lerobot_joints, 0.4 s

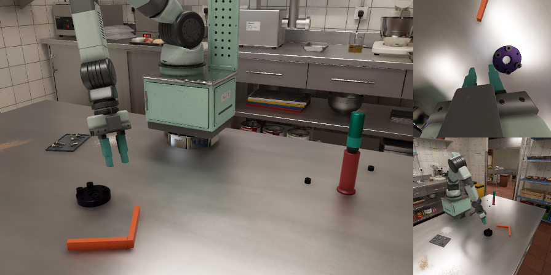R joints 27 49 25 126 -38 2 -34, 406 -4 84, 16 28 -95, 87 -50 0, 30. Camera 1083 568 480, -84 -40 -36, -42 91 0
{"j1.pos": 27.3, "j2.pos": 49.0, "j3.pos": 25.4, "j4.pos": 126.0, "j5.pos": -37.8, "j6.pos": 2.0, "j7.pos": -33.9, "grip.pos": 32}

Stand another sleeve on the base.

{"j1.pos": -0.7, "j2.pos": 42.0, "j3.pos": 13.2, "j4.pos": 133.6, "j5.pos": -29.5, "j6.pos": -1.7, "j7.pos": -25.2, "grip.pos": 32}
